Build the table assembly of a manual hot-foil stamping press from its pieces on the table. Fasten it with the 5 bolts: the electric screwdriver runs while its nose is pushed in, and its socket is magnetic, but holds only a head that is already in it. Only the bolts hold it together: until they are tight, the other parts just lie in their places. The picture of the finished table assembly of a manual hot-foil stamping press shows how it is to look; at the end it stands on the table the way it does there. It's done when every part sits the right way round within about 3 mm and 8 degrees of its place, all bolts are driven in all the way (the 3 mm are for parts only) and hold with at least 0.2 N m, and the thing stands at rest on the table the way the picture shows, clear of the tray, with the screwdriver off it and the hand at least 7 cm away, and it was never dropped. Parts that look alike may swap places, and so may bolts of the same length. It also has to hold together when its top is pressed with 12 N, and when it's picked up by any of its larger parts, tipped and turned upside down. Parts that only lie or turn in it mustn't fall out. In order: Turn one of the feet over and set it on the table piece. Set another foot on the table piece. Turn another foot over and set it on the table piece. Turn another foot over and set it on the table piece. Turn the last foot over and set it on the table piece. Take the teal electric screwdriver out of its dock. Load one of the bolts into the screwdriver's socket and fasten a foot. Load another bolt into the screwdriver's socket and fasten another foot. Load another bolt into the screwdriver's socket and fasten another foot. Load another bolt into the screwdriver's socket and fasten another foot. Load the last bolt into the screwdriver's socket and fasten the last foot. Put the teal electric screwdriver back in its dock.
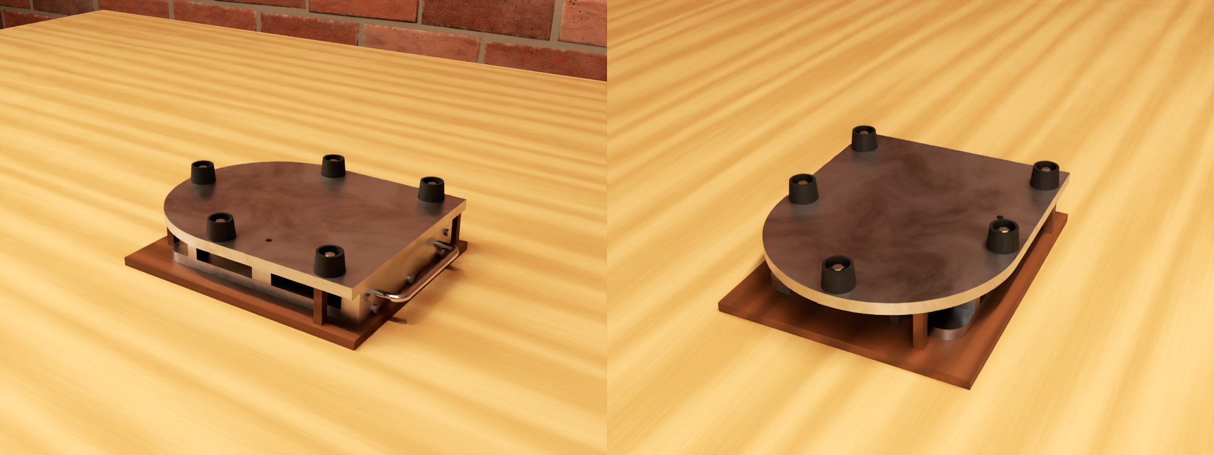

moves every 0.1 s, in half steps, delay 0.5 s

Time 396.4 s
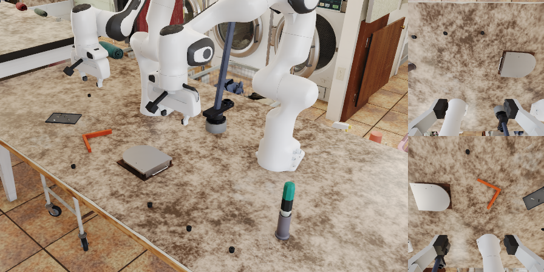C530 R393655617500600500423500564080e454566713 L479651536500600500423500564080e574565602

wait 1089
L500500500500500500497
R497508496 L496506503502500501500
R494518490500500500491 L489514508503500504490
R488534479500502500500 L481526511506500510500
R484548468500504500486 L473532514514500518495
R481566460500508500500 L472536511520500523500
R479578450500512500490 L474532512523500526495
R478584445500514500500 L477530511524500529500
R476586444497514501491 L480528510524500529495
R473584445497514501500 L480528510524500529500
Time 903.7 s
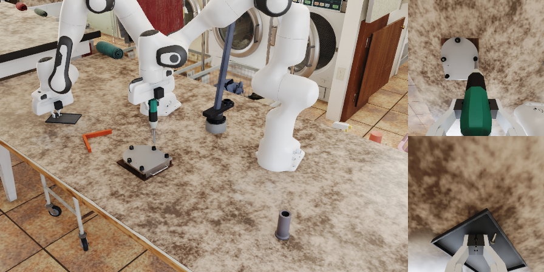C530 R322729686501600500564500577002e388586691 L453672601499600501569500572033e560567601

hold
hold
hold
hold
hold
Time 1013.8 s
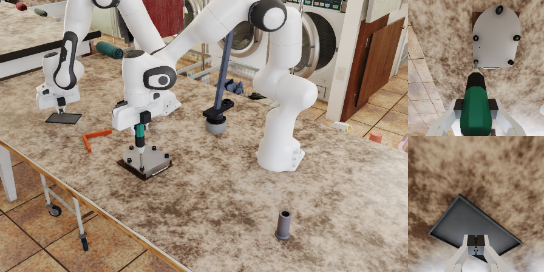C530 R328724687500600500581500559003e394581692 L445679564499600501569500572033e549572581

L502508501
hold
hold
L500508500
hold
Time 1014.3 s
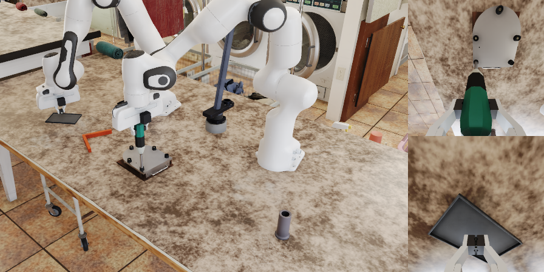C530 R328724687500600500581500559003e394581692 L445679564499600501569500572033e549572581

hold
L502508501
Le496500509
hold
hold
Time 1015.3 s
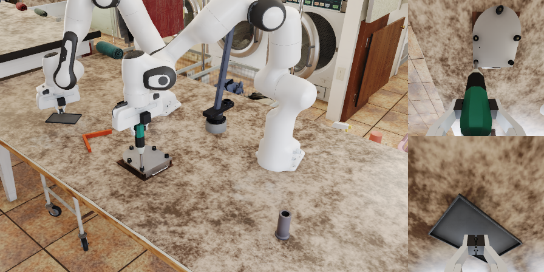C530 R328724687500600500581500559003e394581692 L445679564499600501569500572033e549572582

hold
hold
hold
hold
hold
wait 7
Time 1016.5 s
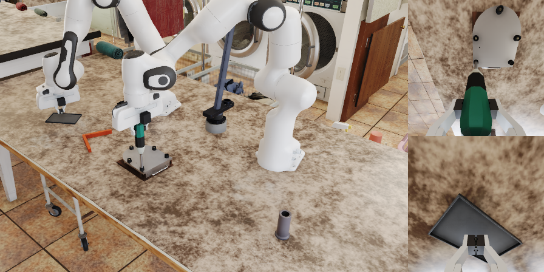C530 R328724687500600500581500559003e394581692 L445679564499600501569500572033e549572582

hold
hold
hold
hold
hold
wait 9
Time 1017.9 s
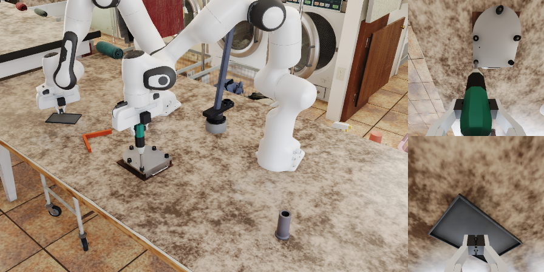C530 R328724687500600500581500559003e394581692 L445679564499600501569500572033e549572582

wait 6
R500498500500500500490 L502506501
R504494495 L502498501
R511488490 L501484503
R528484474497500496500 L495464506
R546482455494498490500 L485442513
R556482443488496483500 L466436530
R557484441480494477500 L451444547
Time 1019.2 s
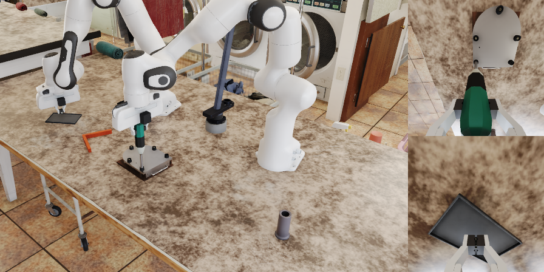C530 R329724687500600500581500559003e394581692 L445679564499600501569500572033e549571583

R554482439475494473500 L437454563
R551482436474494470500 L430456566
R550484437474494470500 L428456572
R551484440474494472500 L430452573
R552482443473494474500 L431450574
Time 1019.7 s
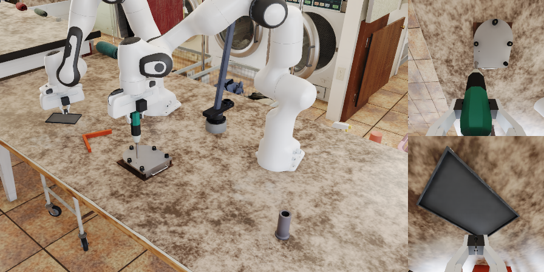C530 R339720677508599493580498560002e400577693 L440668569498600501569500572033e551570585

R552480443473494474500 L434452573
R552480443474494472500 L433456574
R553482441474494472500 L431464574
R555484444471496473500 L438478565
R554484448471496473500 L449494551
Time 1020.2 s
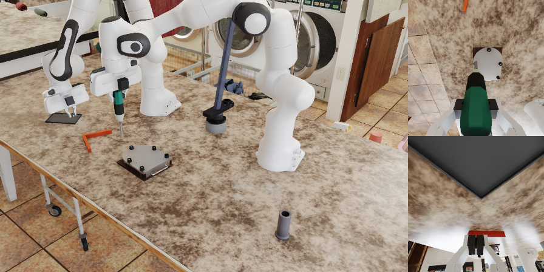C530 R354715659535589471574493566002e404575695 L420654590499600501569500572033e538576584

R552482447471496473500 L467506533
R553480445473496474500 L481516516
R554478442472498475500 L493512505
R554478439470498475500
R554480439470498475500
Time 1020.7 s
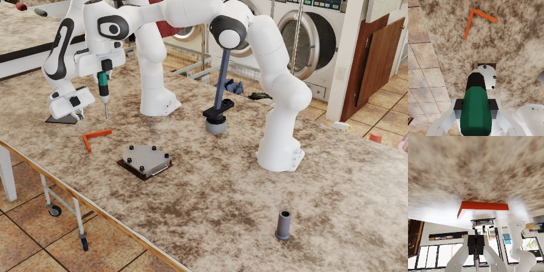C530 R369710644556569454569493572002e402576694 L404647607499600501569500572033e523587586

R553482441470498475500
R555480436472498475500
R557480432474498476500
R557484436480500482500
R552490443486502487500
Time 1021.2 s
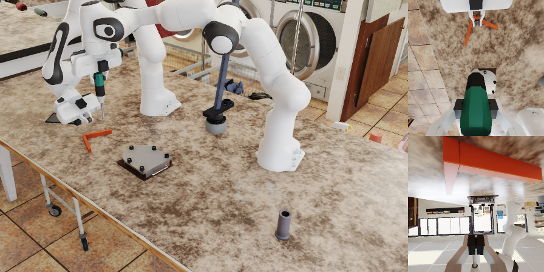C530 R383705629570541442565496576002e398579691 L402649610499600501569500572033e520589587

R540494457e496508489
R526500475
R510502489
hold
hold
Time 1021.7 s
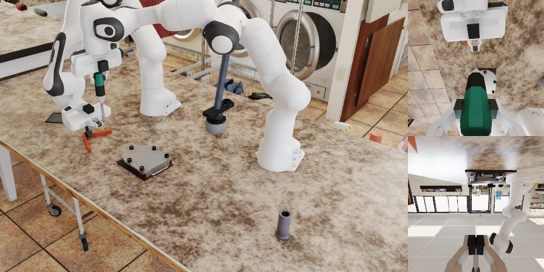C530 R397701614576517437564500577002e393584687 L402649609499600501569500572033e520589587

hold
hold
hold
hold
hold
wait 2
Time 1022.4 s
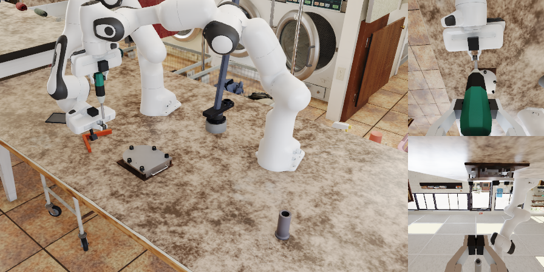C530 R402700609576515436564500577002e393585685 L402649609499600501569500572033e520589587

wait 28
L500500500
L498506499
L497512496
L498518495
L500522496
L500520496
L497514496
L498508499
L500506500
L500504500
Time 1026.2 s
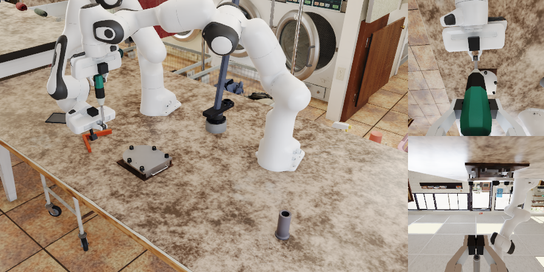C530 R401700609576515436564500576002e393585685 L401653609499600501569500572033e520590586

R500498500 L500504500500496500500
L500504500500482500500
L502506501500468500500
L502506501500462500500
L502504501500462500500
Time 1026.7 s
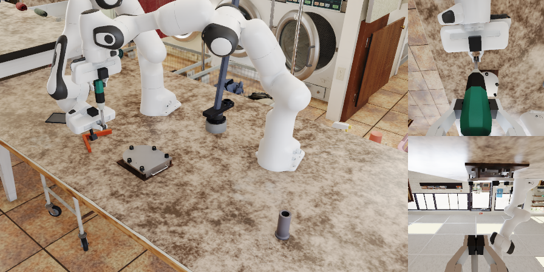C530 R401701609576515436564500577002e393585685 L401656608499600501569500572033e519591586

L500504500500462500500
L500504500500462500500
L500504500500462500500
L502504501500462500500
L502504501500462500500
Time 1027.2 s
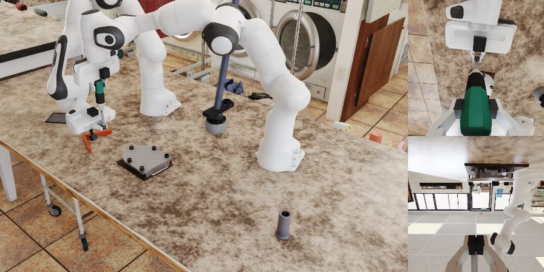C530 R401701609576515436564500577001e393585685 L401657608498600501553500585033e520590587

L502502501500462500500
L500504500500460500500
L500504500500460500500
L500504500500462500500
L500504500500462500500
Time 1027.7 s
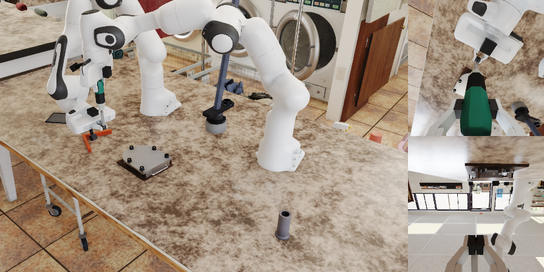C530 R401701609576515436564500577001e393585685 L401657608498600501516500599033e520589589

L500504500500462500500
L500504500500462500500
L499504502500462500500
L499504502500460500500
L500504500500460500500
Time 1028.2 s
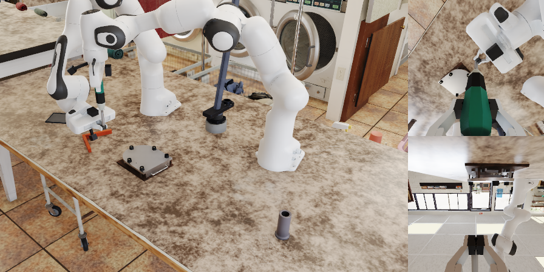C530 R401701609576515436564500577001e393585685 L401657608499600500480499598033e520589590

L500504500500470500500
L500506500500498500500
L500508500500522500500
L500506500500520500500
L500504500
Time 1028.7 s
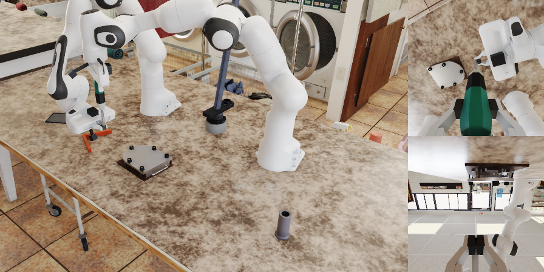C530 R401701609576515436564500577002e393585685 L401657608499600500445500584033e520589592

hold
hold
hold
hold
hold
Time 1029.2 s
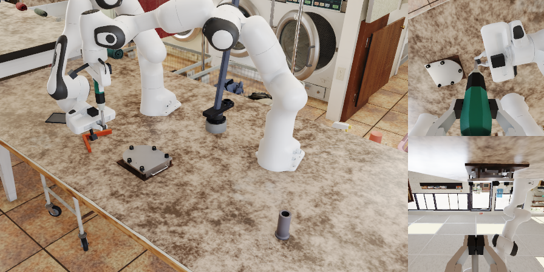C530 R402701609576515436564500576002e393585685 L401657608499600500447500585033e520589592

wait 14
L500502500
L500498500
L502498501
hold
L501502503
hold
L501504503500510500500
L500504500500526500500
L501502498500536500500
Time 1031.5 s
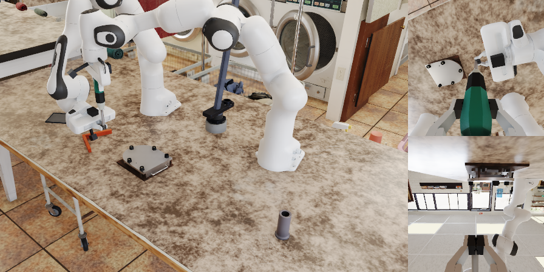C530 R402700609576515436564500577002e393585685 L401656609499600500447500585033e520589592

L501502498500538500500
L503500499500538500500
L501500498500538500500
L501500498500538500500
L500500500500538500500
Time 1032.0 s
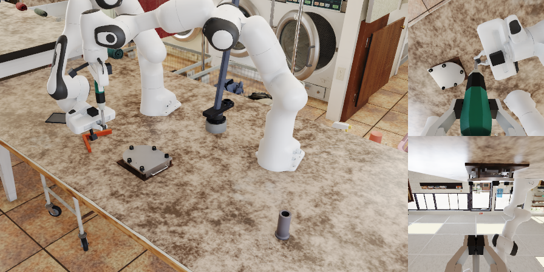C530 R402700609576515436564500577002e393585685 L401657609499600500462500592033e520589591

L500500500500538500500
L500500500500538500500
L500500500498538499500
L500500500498538499500
L500500500500538500500
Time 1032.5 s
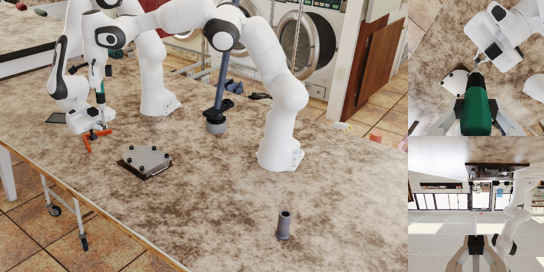C530 R402700609576515436564500576001e393585685 L402657609498600501498499600033e520589590

L500500500500538500500
L500500500500538500500
L501500498500538500500
L501500498500538500500
L501500498500538500500
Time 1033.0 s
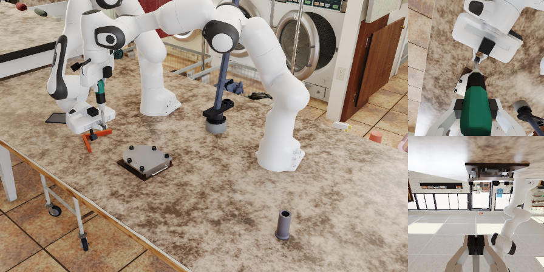C530 R402700609576515436564500576002e393585685 L402657609498600501534500594033e520590588

L500500500498538499500
L501500498500538500500
L501502498500518500500
L500502500500486500500
L500502500498476499500
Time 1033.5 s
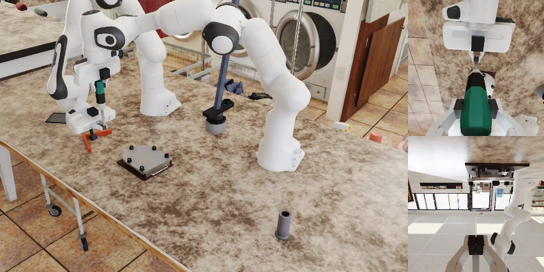C530 R402700609576515436564500576001e393585685 L402657608498600501563500578033e520590587

L500502500498486499500
hold
hold
hold
hold
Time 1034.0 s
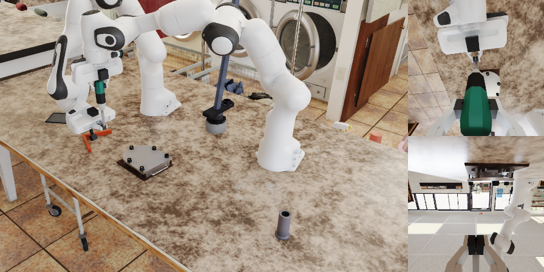C530 R402701609576515436564500577002e393585685 L402657608498600501570500571033e520590586

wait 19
R500500500500500500520
hold
L500500500
L500498500500500500500
L499494502
hold
hold
hold
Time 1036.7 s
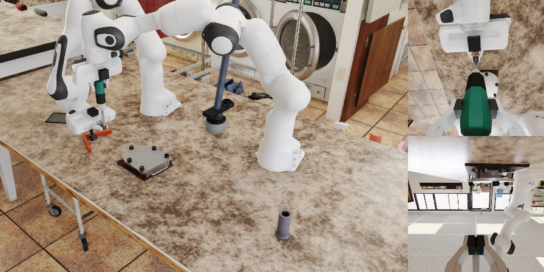C530 R402701609576515436564500577016e393585685 L402658608499600501569500572033e519590586

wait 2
R496498503 L504496497
R489496508 L512496493
R477490520499500502505 L527496486
R461484530503500504500 L545498480
R447474541509500509504 L564500477
R439462548516498519500 L579504474
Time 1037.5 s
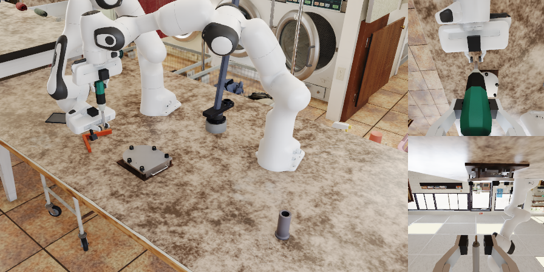C530 R402701609576515436564500576022e393585685 L402658608499600501569500572033e520590586

R433456552519498525500 L586510473
R433456548523500526500 L590516470
R433458548523500526504 L593518472
R433456548522498528500 L595516472
R432456549522498528500 L595512472
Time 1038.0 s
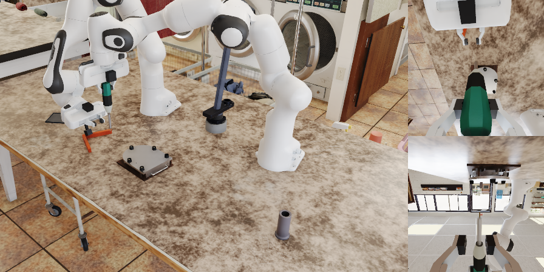C530 R392696616575522437565500576026e398579690 L413658604498600501569501572033e532580586

R435454549524500529500 L599510470
R438456546521500526500 L599510470
R443460539516498521500 L596514471
R453472533513498515500 L586520473
R469482523507500508500 L573526477
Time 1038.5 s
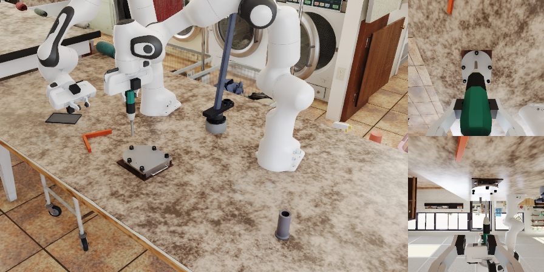C530 R374684630566551445564500577030e414570698 L438663596498600501569501572033e553569593

R483494512 L549530486
R498506499 L522526495
R505510494 L504516500
L499506502
hold
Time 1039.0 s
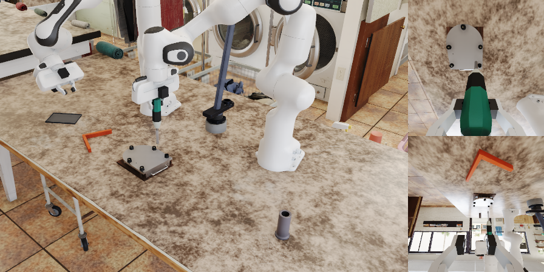C530 R359674641555570454564500577030e421568702 L462668588498600501569501572033e571566604

hold
hold
hold
hold
hold
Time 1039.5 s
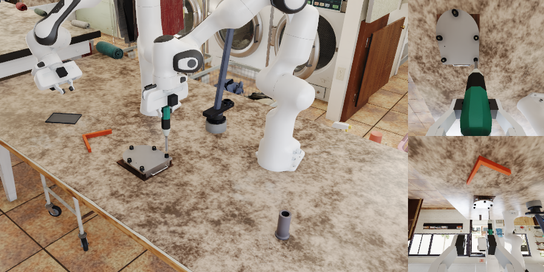C530 R359675641555570455564500577030e420568702 L467673587499600501569500572033e571566604

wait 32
L499502497
L499508497
L499508497
L501504498
L500502500
L500502500
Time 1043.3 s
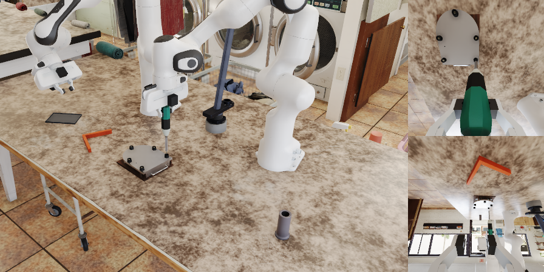C530 R359675641555570455564500577030e420568702 L467673587498600501569500572033e571566604

hold
L498500499
hold
hold
L500500500
